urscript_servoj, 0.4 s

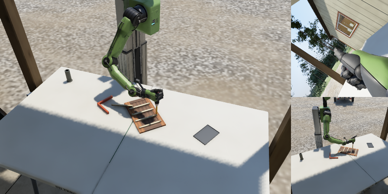R joints -14 38 84 34 127, 483 -315 209, 57 81 13, 81 -58 8, 0, tips 65 95 80, 23 34 63, 5 31 58, -11 30 57. Torso joints 759. Base. Camera 1180 -1316 1197, -50 57 -65, 76 65 -1
servoj([-0.2528, 0.6554, 1.4719, 0.6011, 2.2235])
rq_move(255)
set_thumb([0.065, 0.095, 0.080])
set_index([0.023, 0.034, 0.063])
set_middle([0.005, 0.031, 0.058])
set_ring([-0.011, 0.030, 0.057])
set_torso([0.759])
set_base([0.000, 0.000, 0.0000])

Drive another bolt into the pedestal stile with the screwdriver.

servoj([-0.2420, 0.6406, 1.4439, 0.6208, 2.2237])
set_thumb([0.064, 0.096, 0.080])
set_index([0.022, 0.039, 0.060])
set_middle([0.005, 0.036, 0.056])
set_ring([-0.012, 0.033, 0.052])
set_base([0.000, 0.000, 0.0001])
